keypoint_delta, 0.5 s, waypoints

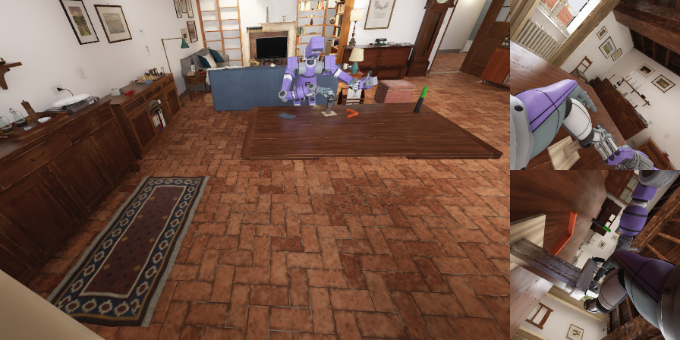R 656 643 1962, 16 7 -99, 99 -2 16, 25, tips 15 19 125, 15 75 125, 6 44 71, -10 40 64. L 805 552 1960, -93 13 34, 35 2 94, 24, tips 15 -20 124, 15 -74 125, 6 -44 75, -10 -40 66. Base. Camera 1571, -3 59 81, 100 5 0

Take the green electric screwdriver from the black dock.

R497499518497500499505500500t500500500i500500500m500500503r500500502 L500501500501499505498498496t500500500i500500500m500500501r500500500 B500500500
